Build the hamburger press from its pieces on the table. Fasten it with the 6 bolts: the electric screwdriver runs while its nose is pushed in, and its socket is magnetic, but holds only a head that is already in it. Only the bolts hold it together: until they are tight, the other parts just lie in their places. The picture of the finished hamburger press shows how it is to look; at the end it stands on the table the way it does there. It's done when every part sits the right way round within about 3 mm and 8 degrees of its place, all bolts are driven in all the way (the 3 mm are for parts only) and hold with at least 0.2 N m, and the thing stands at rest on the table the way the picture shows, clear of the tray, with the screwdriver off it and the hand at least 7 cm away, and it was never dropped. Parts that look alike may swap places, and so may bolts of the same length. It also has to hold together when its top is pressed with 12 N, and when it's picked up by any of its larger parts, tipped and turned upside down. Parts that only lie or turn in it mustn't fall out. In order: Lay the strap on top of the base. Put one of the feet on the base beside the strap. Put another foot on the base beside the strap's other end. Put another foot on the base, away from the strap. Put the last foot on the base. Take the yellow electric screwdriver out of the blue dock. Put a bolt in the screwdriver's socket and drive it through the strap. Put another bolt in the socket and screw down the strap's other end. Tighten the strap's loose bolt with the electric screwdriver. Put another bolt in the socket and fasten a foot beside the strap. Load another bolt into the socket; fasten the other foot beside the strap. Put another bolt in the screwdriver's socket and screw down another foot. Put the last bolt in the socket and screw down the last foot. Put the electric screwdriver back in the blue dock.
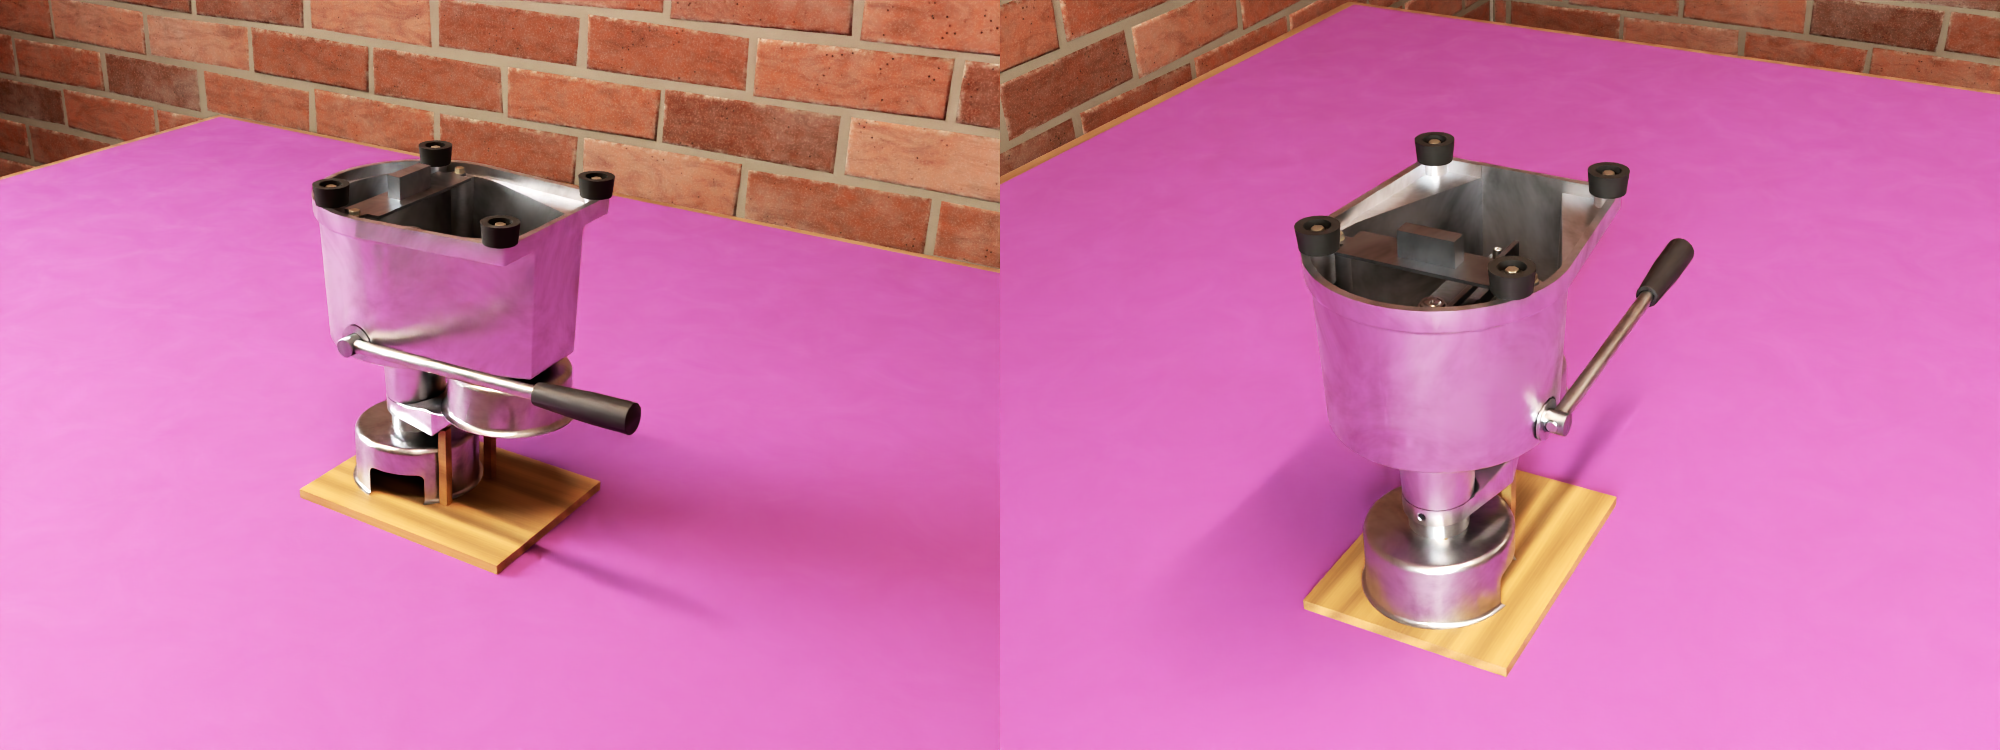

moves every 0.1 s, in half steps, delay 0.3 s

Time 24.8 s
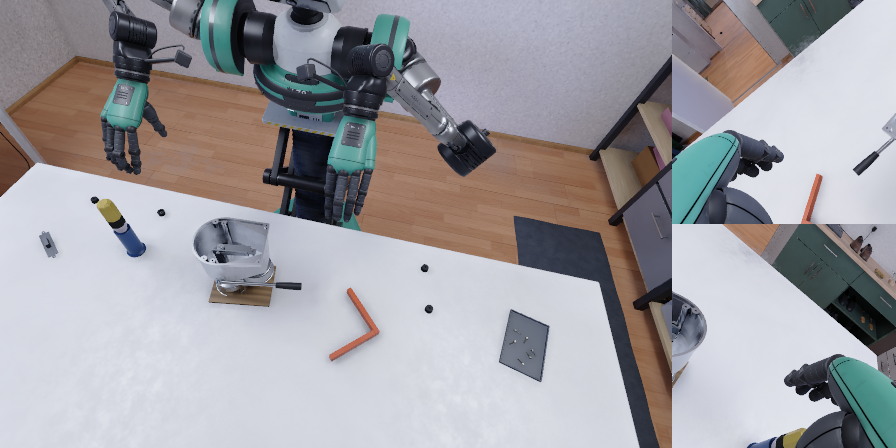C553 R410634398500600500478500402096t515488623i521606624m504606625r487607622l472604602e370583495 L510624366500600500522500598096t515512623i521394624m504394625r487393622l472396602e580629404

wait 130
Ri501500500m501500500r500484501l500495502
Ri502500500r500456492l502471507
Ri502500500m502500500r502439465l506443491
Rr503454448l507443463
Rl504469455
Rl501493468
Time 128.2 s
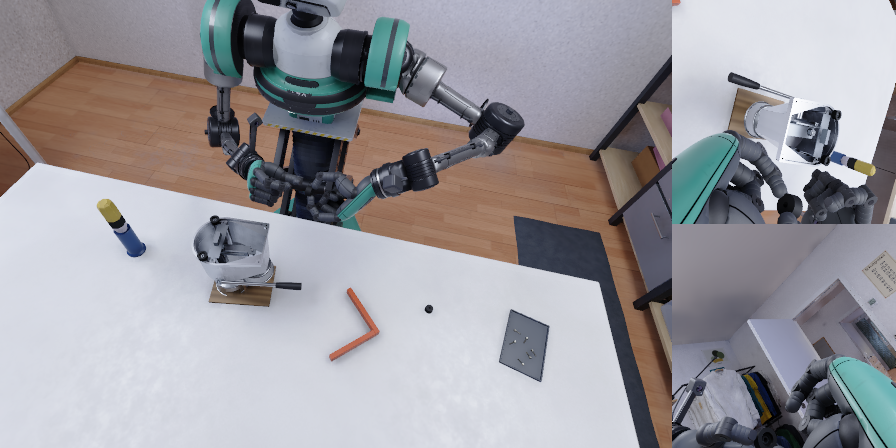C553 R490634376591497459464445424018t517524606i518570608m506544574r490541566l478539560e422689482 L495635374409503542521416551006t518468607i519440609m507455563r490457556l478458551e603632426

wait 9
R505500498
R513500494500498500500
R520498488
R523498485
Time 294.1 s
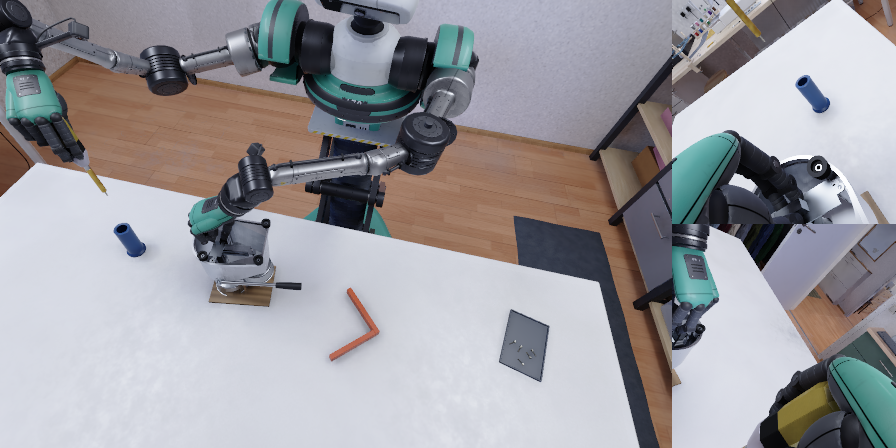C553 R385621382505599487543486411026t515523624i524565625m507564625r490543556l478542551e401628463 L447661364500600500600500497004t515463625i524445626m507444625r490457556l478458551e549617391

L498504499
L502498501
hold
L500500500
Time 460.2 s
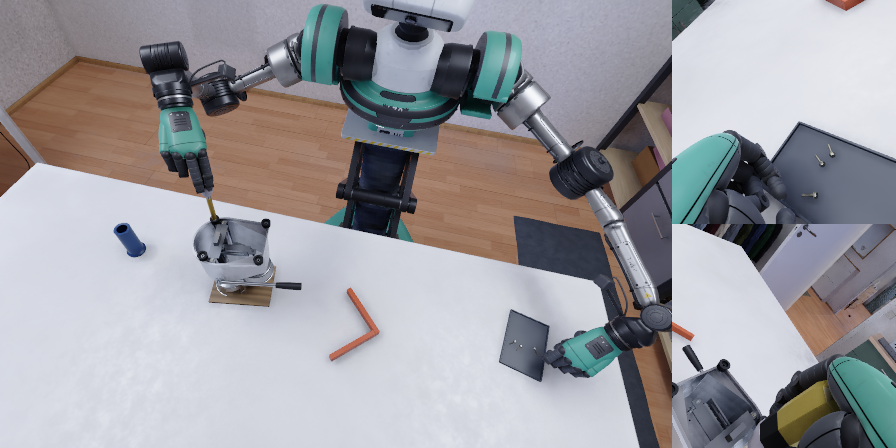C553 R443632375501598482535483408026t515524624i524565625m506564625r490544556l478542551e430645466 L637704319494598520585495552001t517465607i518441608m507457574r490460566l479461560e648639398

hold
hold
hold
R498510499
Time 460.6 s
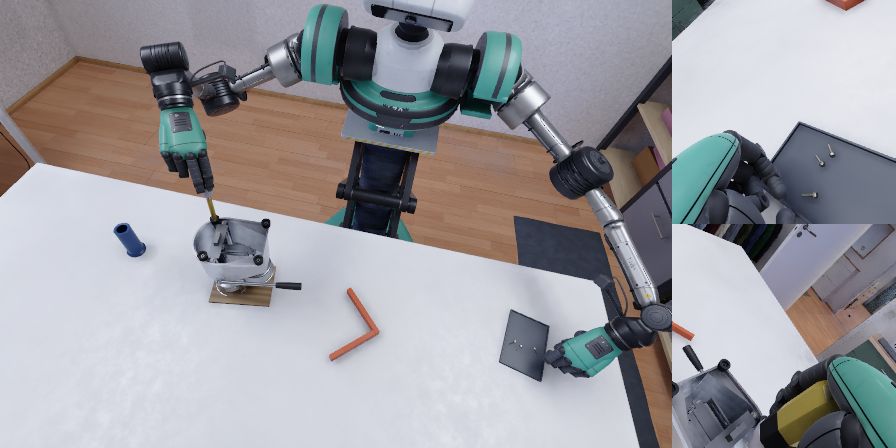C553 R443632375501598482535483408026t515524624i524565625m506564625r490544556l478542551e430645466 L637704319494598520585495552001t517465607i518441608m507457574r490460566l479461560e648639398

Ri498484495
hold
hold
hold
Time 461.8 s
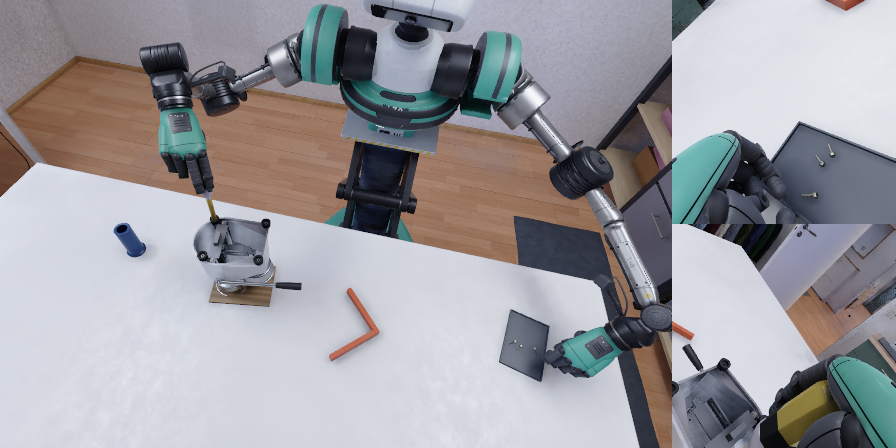C553 R443632375501598482535483408026t515524624i524565625m506564625r490544556l478542551e430645466 L637704319494598520585495552001t517465607i518441608m507457574r490460566l479461560e648639398

hold
Rt504528491
R500510500
Rm499489496
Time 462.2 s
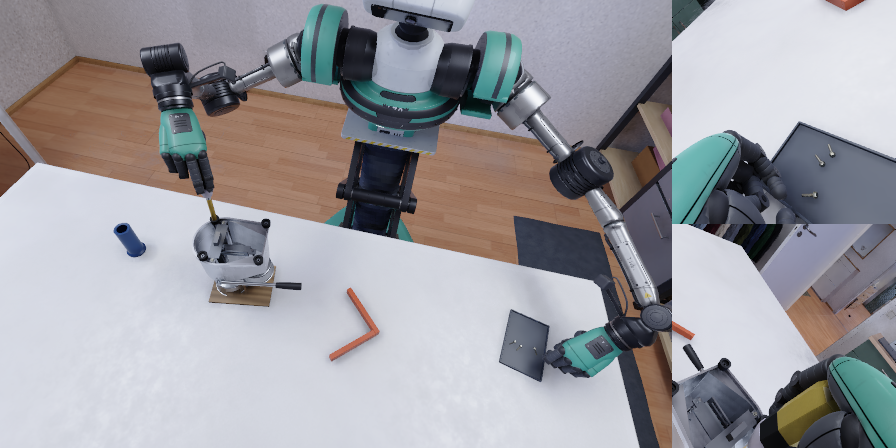C553 R443632375501598482535483408026t515524624i524565625m506564625r490544556l478542551e430645466 L637704319494598520585495552001t517465607i518441608m507457574r490460566l479461560e648639398

Ri497484494
hold
Rm500489496
hold
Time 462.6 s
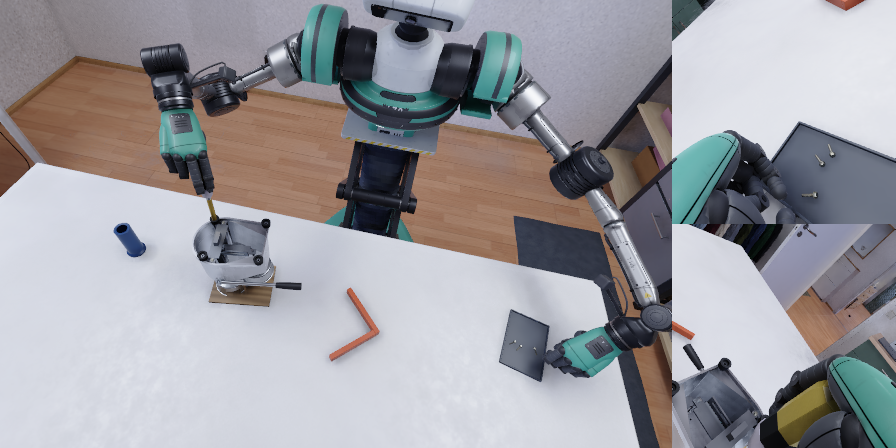C553 R443633375501598482535483408026t515524624i524565625m506564625r490544556l478542551e430645466 L637704319494598520585495552001t517465607i518441608m507457574r490460566l479461560e648639398

R500510500
hold
Rt513527491i497485495m499485494
hold
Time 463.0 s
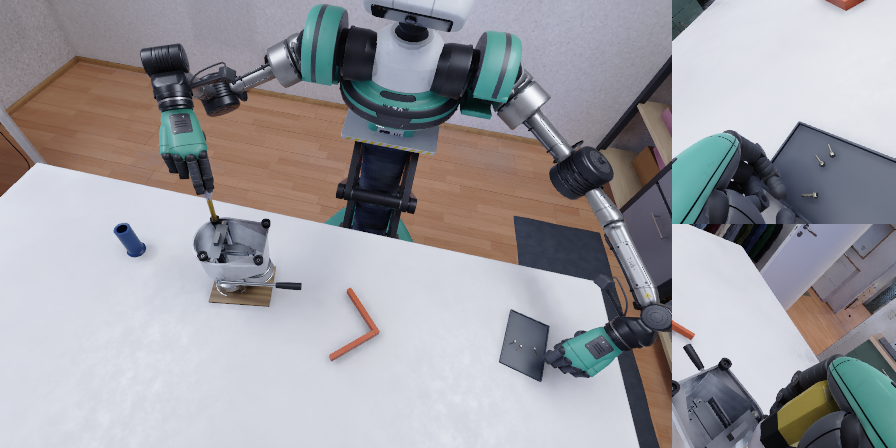C553 R443633375501598482535483408026t511524624i524565625m506566625r490544556l478542551e430645466 L637704319494598520585495552001t517465607i518441608m507457574r490460566l479461560e648639398

Rt509528491m500488495
Rt506528491m500489496
R501510498
Rt504528491
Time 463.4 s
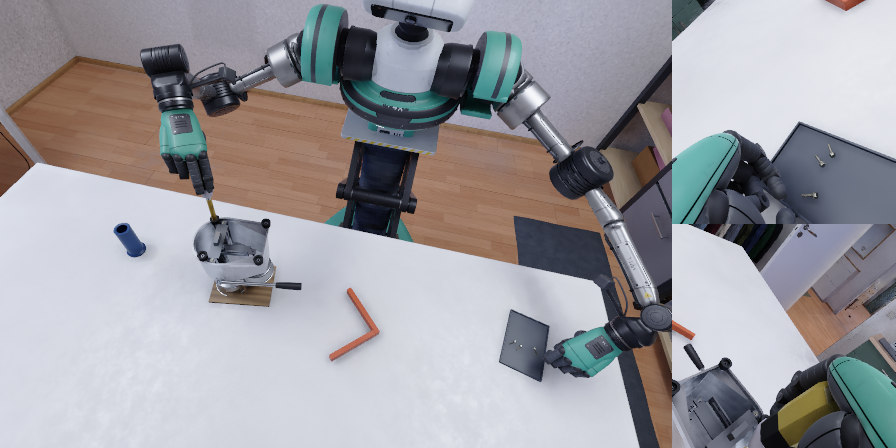C553 R443633375501598482535483408026t515523624i523565625m505564625r490544556l478542551e430646466 L637704319494598520585495552001t517465607i518441608m507457574r490460566l479461560e648639398

Re485474527
R498508499
R497504501
R498498499
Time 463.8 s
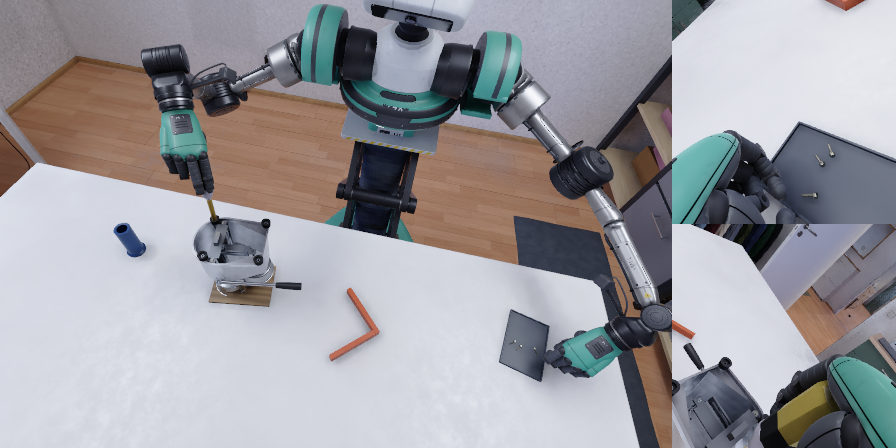C553 R443633375500598482535483408026t516523624i523565625m505564625r490544556l478542551e430646466 L637704319494598520585495552001t517465607i518441608m507457574r490460566l479461560e648639398

R500490500t503528491
R500482500
R502468501
R502456501
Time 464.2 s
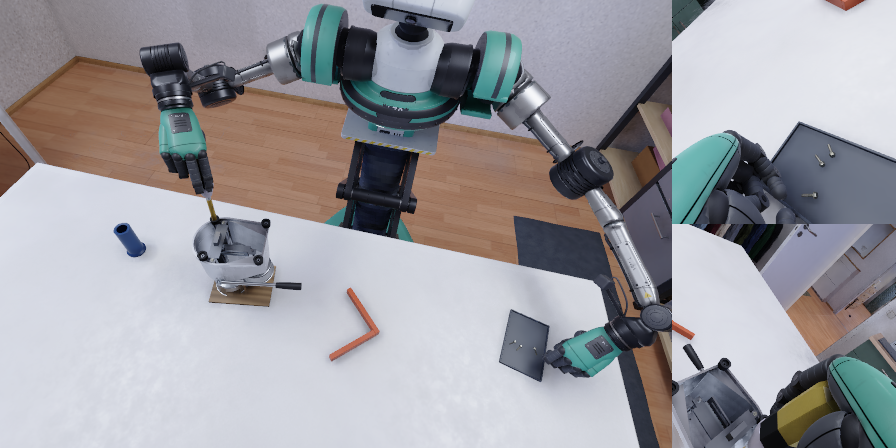C553 R443632375501598483535484408026t516523624i523565625m505564625r490544556l478542551e428641469 L637704319494598520585495552001t517465607i518441608m507457574r490460566l479461560e648639398

R503466499
R501478498
R500488500
R500494500t502528491
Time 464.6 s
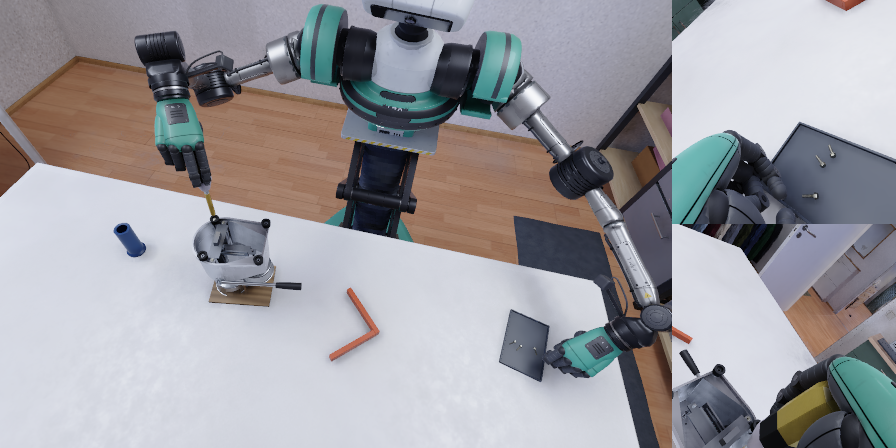C553 R443626375501599483535484408026t516523624i523565625m505564625r490544556l478542551e427639467 L637704318494598520585495552001t517465607i518441608m507457574r490460566l479461560e648639398

hold
hold
hold
hold
hold
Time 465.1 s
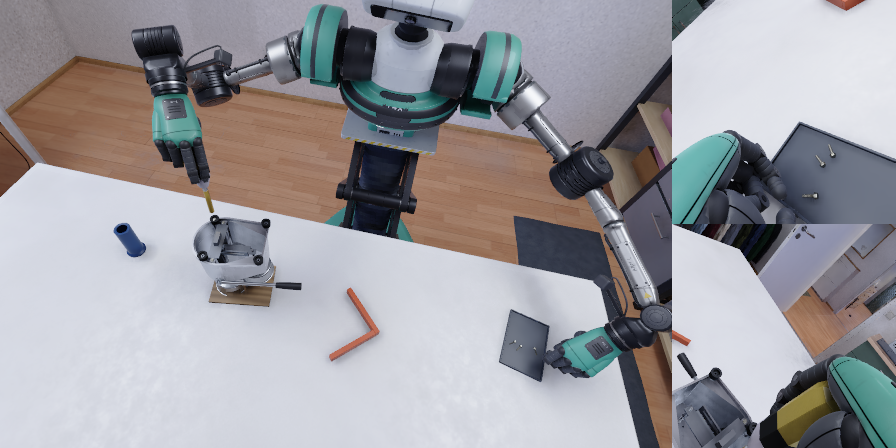C553 R443624374501599483535484408026t515523624i523565625m505564625r490544556l478542551e427637465 L637704318494598520585495552001t517465607i518441608m507457574r490460566l479461560e648639398

Rt502528491
hold
hold
Rt502528491
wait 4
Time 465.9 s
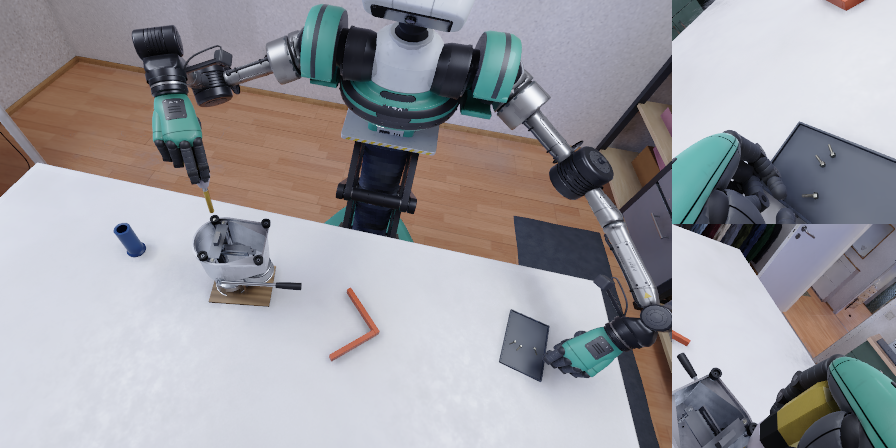C553 R443624374501599483535484408026t515523624i523565625m505564625r490544556l478542551e427637465 L637704318494598520585495552001t517465607i518441608m507457574r490460566l479461560e648639398

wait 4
Rt501528492
hold
Rt502528491
hold
hold
hold
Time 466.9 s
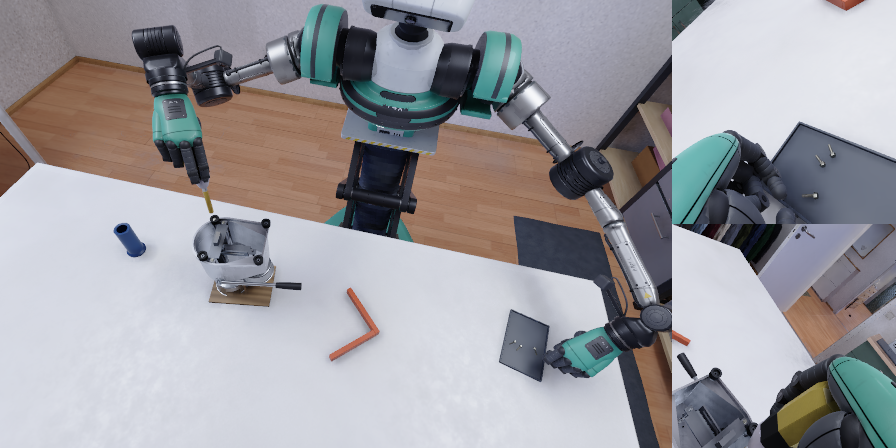C553 R443625374501599483535484408026t514523624i523565625m505564625r490544556l478542551e427637465 L637704318494598520585495552001t517465607i518441608m507457574r490460566l479461560e648639398

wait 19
Rt504528491
hold
hold
Rt503528491
hold
hold
hold
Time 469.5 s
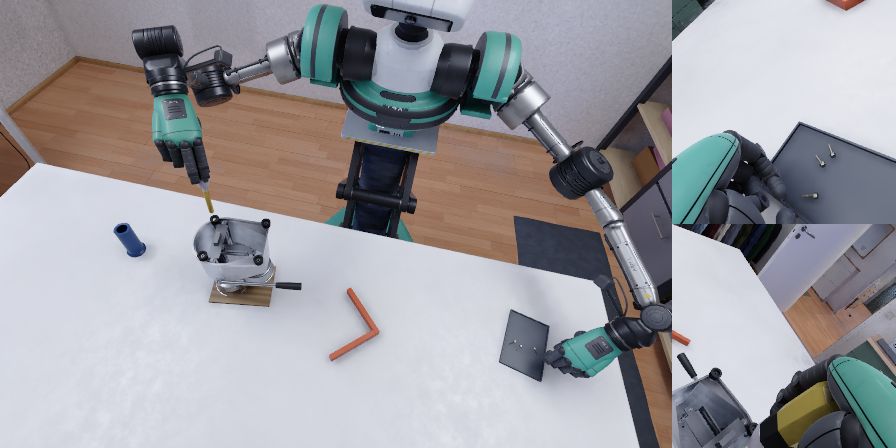C553 R443625374501599483535484408026t514523624i523565625m505564625r490544556l478542551e427637465 L637704318494598520585495552001t517465607i518441608m507457574r490460566l479461560e648639398

hold
hold
hold
hold
hold
hold
Rt502528491
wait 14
Rt503528491
hold
hold
hold
hold
hold
hold
hold
hold
hold
L499500502
L497504503
L494510504500498500500
L486520508500496500500
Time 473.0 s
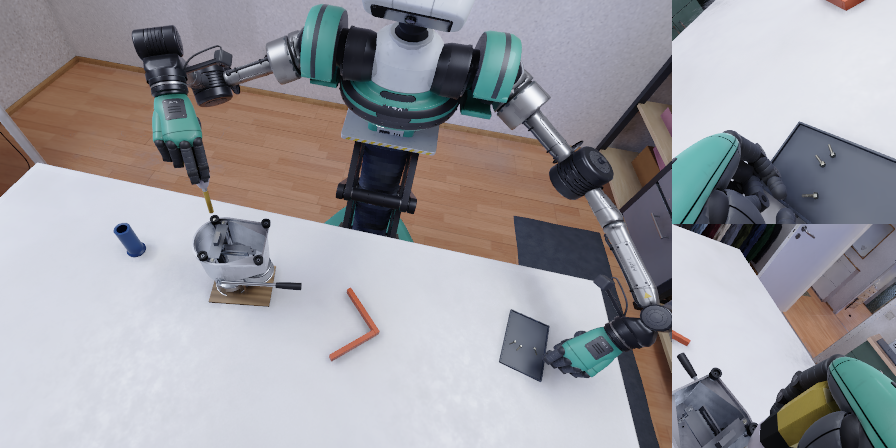C553 R443625374501599483535484408026t514523624i523565625m505564625r490544556l478542551e427637465 L637704318494598520585495552001t517465607i518441608m507457574r490460566l479461560e648639398

L480528512500494500500
L481528510
L487524506
L493518502
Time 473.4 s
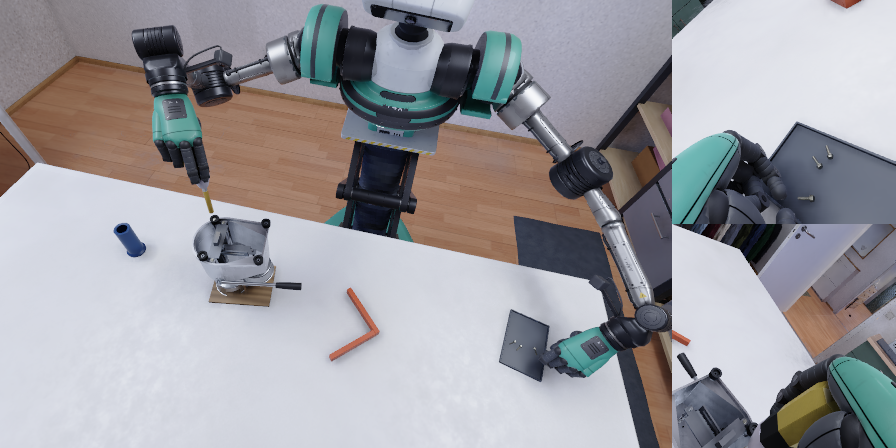C553 R443625374501599483535484408026t514523624i523565625m505564625r490544556l478542551e427637465 L636706319494598520585494553001t517465607i518441608m507457574r490460566l479461560e649640400

L498512499
L500506500
hold
hold
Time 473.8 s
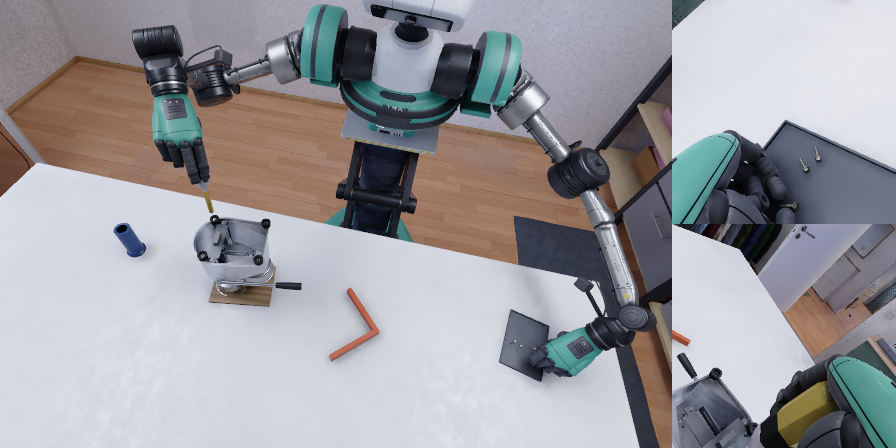C553 R443625374501599483535484408026t514523624i523565625m505564625r490544556l478542551e427637465 L632712321494598520584494554001t517465607i518441608m507457574r490460566l479461560e649643401

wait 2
L500500500
L500502500
hold
L500504500
hold
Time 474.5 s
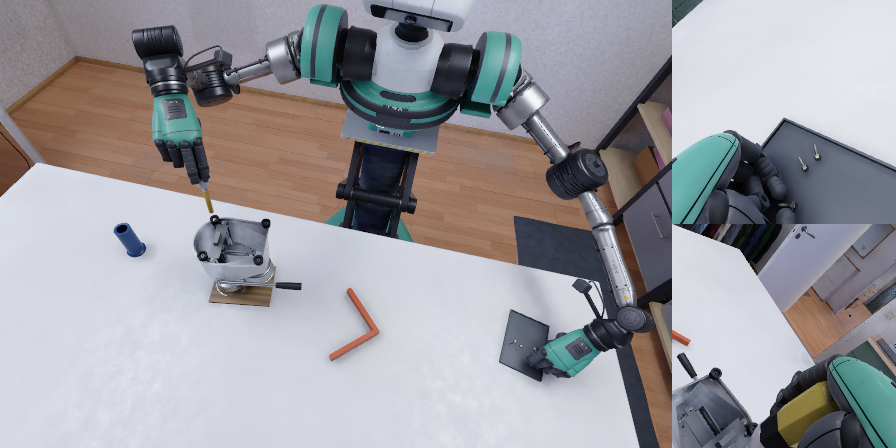C553 R443625374501599483535484408026t514523624i523565625m505564625r490544556l478542551e427637465 L632713320494598519584495554001t517465607i518441608m507457574r490460566l479461560e649643401

Li500501500
Lt500499499
Lt500497498i500503499m500500499r500500499l500500499
Lt501494497i501505498m500500497r500500497l500500497
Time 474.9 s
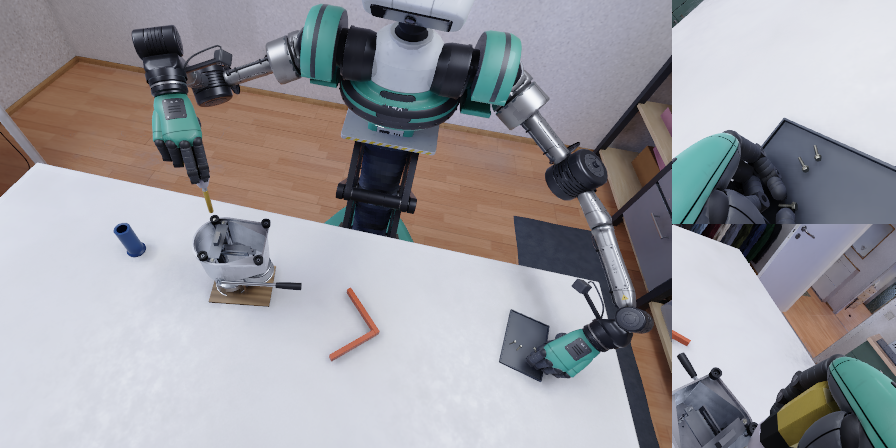C553 R443625375501599483535484408026t514523624i523565625m505564625r490544556l478542551e427637465 L632713320494598519584495554001t517465606i518442607m507457574r490460566l479461560e648643401

Li501505498l501500497
L500498500t501496499m500500497r500500497
L500498500t500498500m500500497r500500497l501499498
Lt500497499i500503499m500500497r500500497l500500498
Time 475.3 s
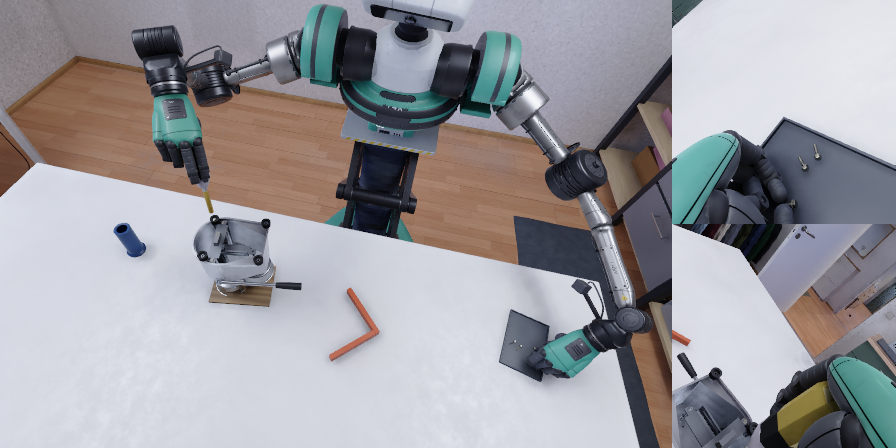C553 R443625374501599483535484408026t514523624i523565625m505564625r490544556l478542551e427637465 L632713320494598519584495554000t518462605i519444606m507457573r490460565l479461558e648643401

Lt500497499m500500497r500500497l500500498
Li501504499m500500497r500500497l500500498
Li500503499m500500497l500499498
Lt500498499m500500497r500499498l500499498
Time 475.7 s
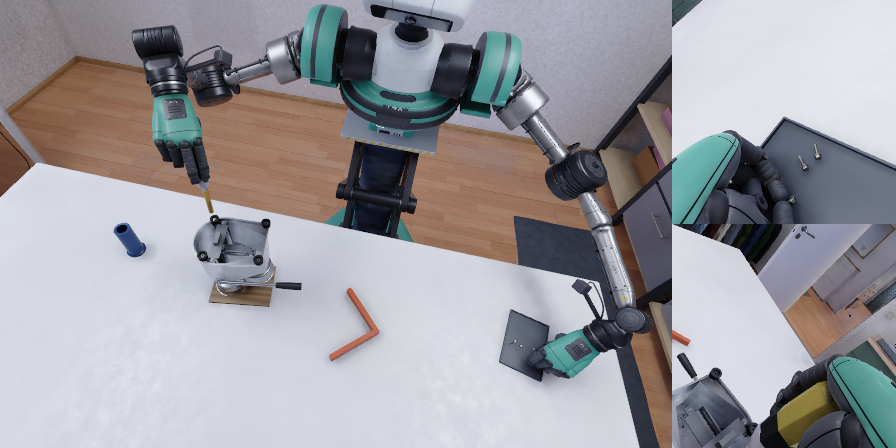C553 R443625374501599483535484408026t514523624i523565625m505564625r490544556l478542551e427637465 L632713320494598519584494554000t518460604i519446606m507456568r490460561l479461555e648643401

L500502500t500496498i500503498m500499498
Li501504498m500499498l500499499
L502504501r499499499l500499499
hold
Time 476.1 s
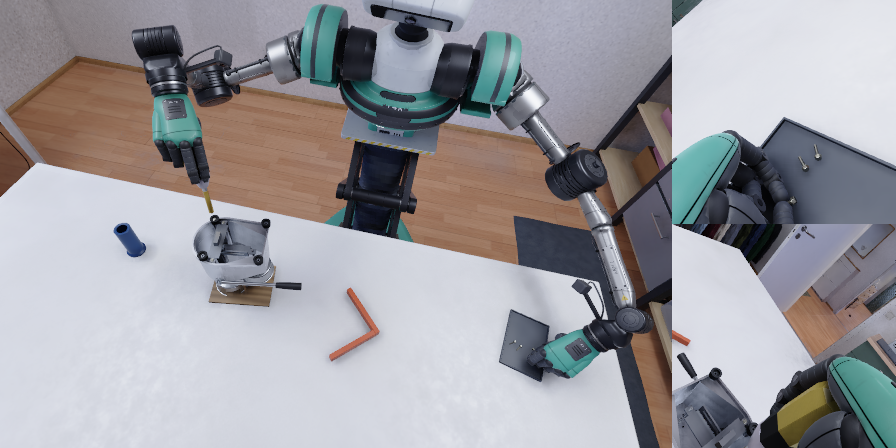C553 R443625374501599483535484408026t514523624i523565625m505564625r490544556l478542551e427637465 L632713320494598519584495554000t518460605i519447607m507456564r490459558l479460552e648643401

Lt500495498r500499499
Rm501489495 L499502502r500499499
hold
Lr500499499
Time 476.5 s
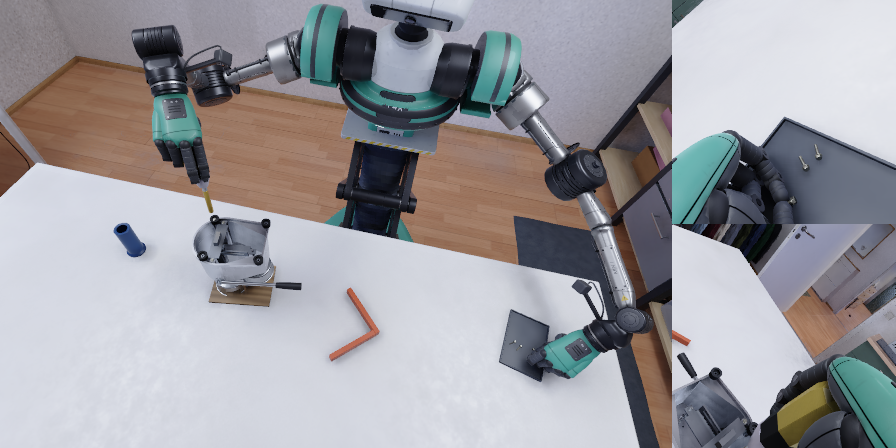C553 R443625375501599483535484408026t514523624i523565625m505564625r490544556l478542551e427637465 L632713320494598519584495554000t518460605i519447606m507455563r490458557l478459551e648643400

hold
Rm499489496
R502494501 L499500502
R502488501t504529491 L499490504
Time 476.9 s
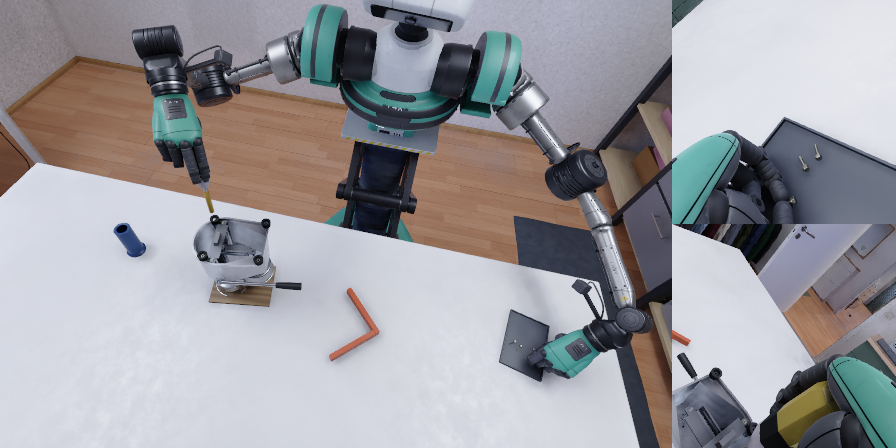C553 R443625375501599483535484408027t514523624i523565625m507565625r490544556l478542551e427637465 L632713320494598519584495554000t518459605i519447607m507455563r490457556l478459551e648643401

R509482499 L496472505499498502500
R523480496i498484495 L494450504501498503500i501505497
R540484492 L478444507508498507500t501496498
R554492487 L450456513517498517500
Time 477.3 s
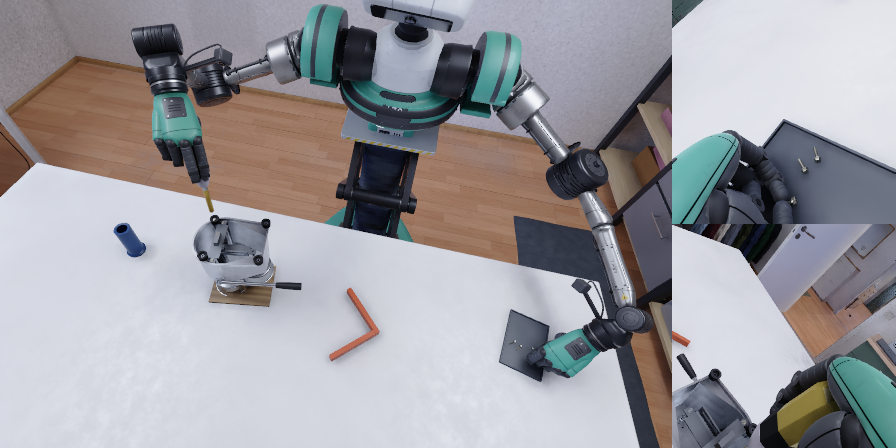C553 R444623374501599483535484408026t514523624i523565625m506565625r490544556l478542551e427637465 L632712320494598519584495554000t518459605i519446607m507455563r490457556l478459551e649643401

R564498480 L424472518525496525500
R571500476m500488495 L413482520529496526500
R578502475 L412482522529496526500
R580502477 L417480521529494526500
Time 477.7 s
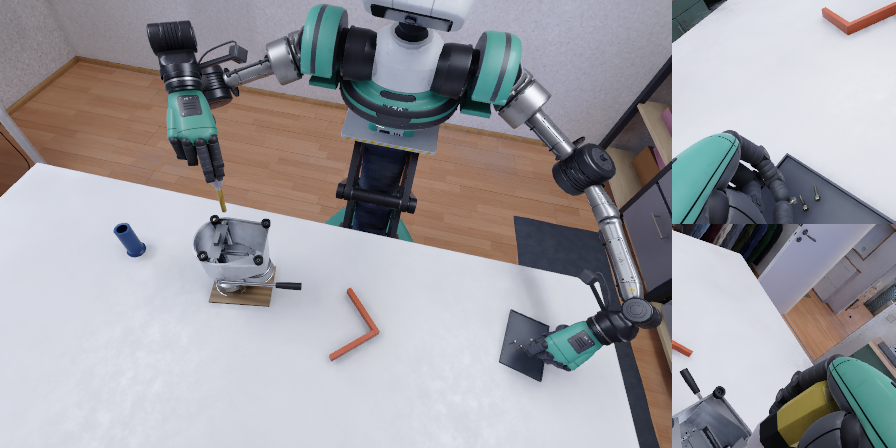C553 R452621372501599483535484408026t515524624i524565625m506565625r490544556l478542551e428636460 L624702323485595527583497556000t518459605i520446607m507455563r490457556l478459551e652640402

R579500479 L419480522528494528500
R578500481m499489495 L417484521528494528500
R579502479501500498500 L418488524529496526500
R577500478 L420488525530496527500
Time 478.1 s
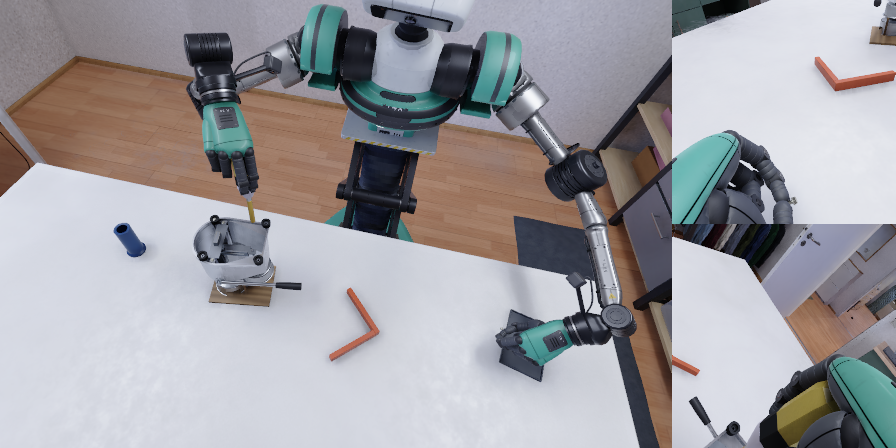C553 R468622367501599483535484408026t515524624i524565625m507565625r490544556l478542551e431637451 L605698328467584544581500559000t518459605i520447607m507455563r490457556l478459551e648643400

R577498478 L421488527530494527500
R579498479 L418486529528494528500
R581498480 L416484528528494528500
R579496479 L413482524528494528500
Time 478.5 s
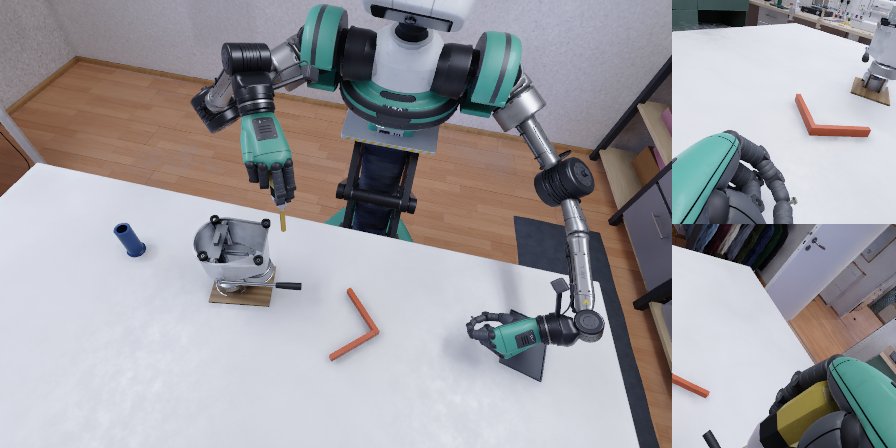C553 R485623362501599484535485408026t515524624i524565625m506565625r490544556l478542551e436637440 L588694333451565559578503562000t518459605i520447607m507455563r490457556l478459551e643647399

R578498481499498497500 L412482522529496526500
R577500478 L413482524529496526500
R577500478 L415480527529494526500
R580500477500500500500 L415480527529494526500
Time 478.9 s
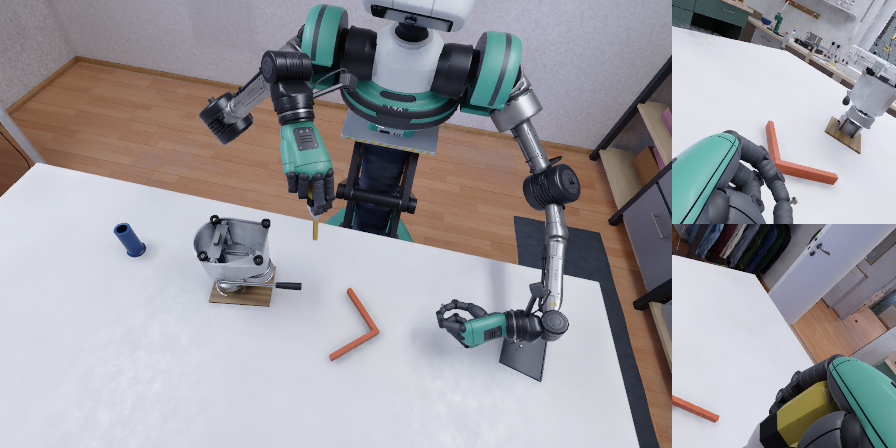C553 R501623357501599484535485408026t515524624i524565625m506565625r490544556l478542551e444636430 L569690339438541567575505566000t518459605i520447607m507455563r490457556l478459551e639653400

R577500478 L413482524529494526500
R567504483 L410488523528494528500
R554510487 L412488522527494525500
R544512491 L421488521526494523500
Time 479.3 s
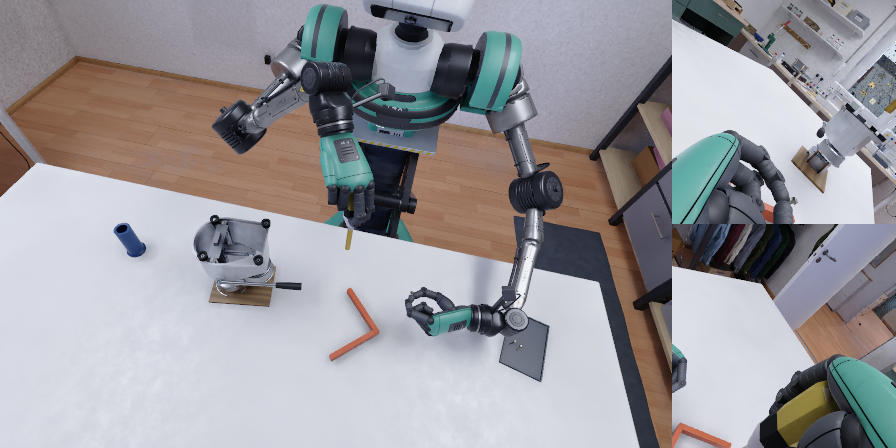C553 R516624353502599484536485408026t515524624i524565625m506564625r490544556l478542551e454635420 L553686344432518571572505569000t518459605i520447607m507455563r490457556l478459551e633659401

R533514493 L439488519521496519500
R519516496 L458490514514496514500
R506516500 L476494508508498507500
L488498504
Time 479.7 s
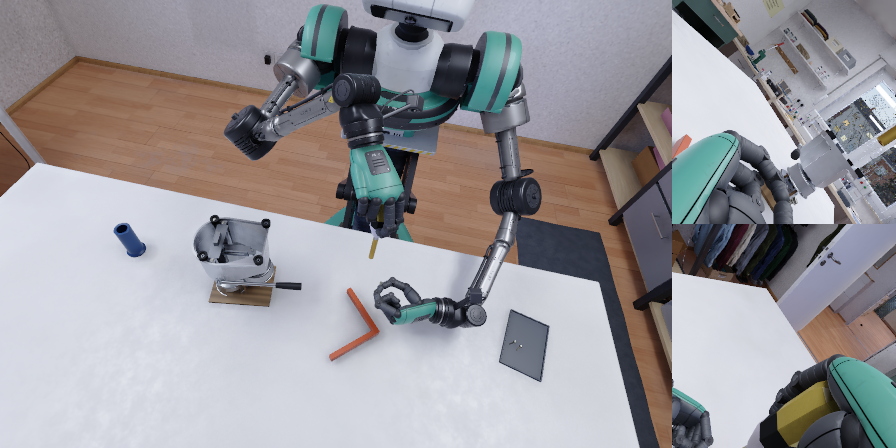C553 R529626349502599484536485408026t515524624i524565625m506564625r490544556l478542551e461634415 L533682349428488568569503573000t518459605i520447607m507455563r490457556l478459551e624666403

R499500502
hold
hold
hold
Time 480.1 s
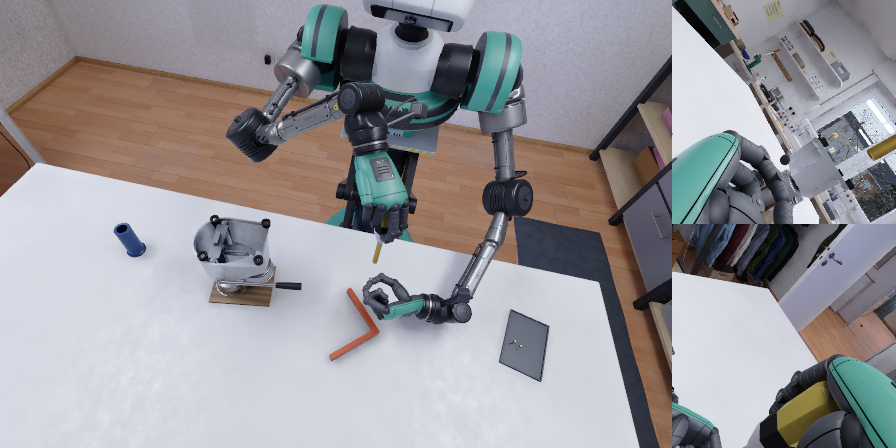C553 R530629349502599484536484408026t515524624i524565625m506564625r490544556l478542551e462636415 L529681350428481567568503573000t518459605i520447607m507455563r490457556l478459551e620669405

Lt501495498
hold
hold
hold
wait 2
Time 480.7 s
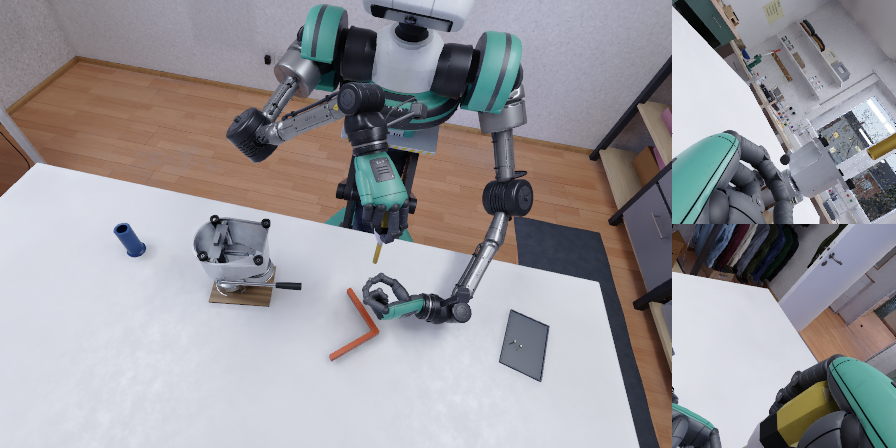C553 R530629349502599484536484408026t515524624i524565625m506564625r490544556l478542551e462636415 L529681350428481567568503573000t518459605i520447607m507455563r490457556l478459551e620669405

hold
hold
Rt503529490
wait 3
Rt503528491
R500500500
R500508500500502500500 Lt502496498
R499518502501506498500
R499532502501510498500
R499544502500512500500
R499548504500514500500
R499540504500512500500
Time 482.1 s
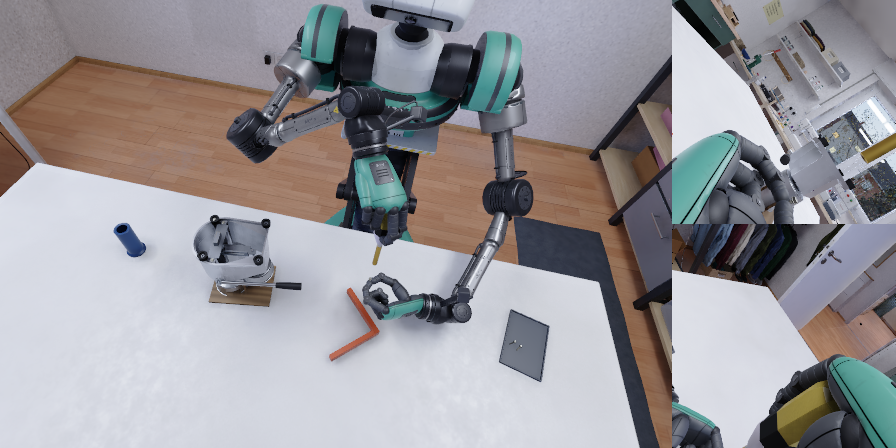C553 R530631349502599484534484407026t515524624i524565625m506565625r490544556l478542551e462637416 L529681350428482567568503573000t519459605i520447607m507455563r490457556l478459551e620669405

R501528503500510500500
R501516503
hold
hold
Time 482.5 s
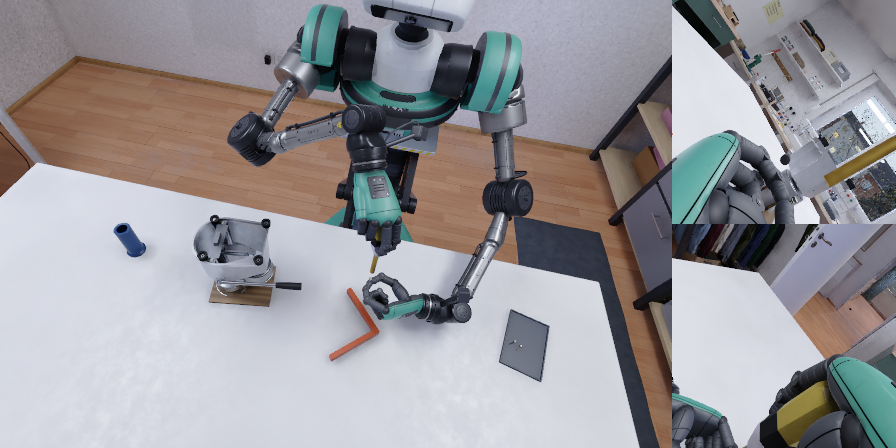C553 R530641349501599484525484405026t515524624i524565625m506565625r490544556l478542551e461642418 L529681350428482567568503573000t519459605i520447607m507455563r490457556l478459551e620669405

hold
hold
hold
hold
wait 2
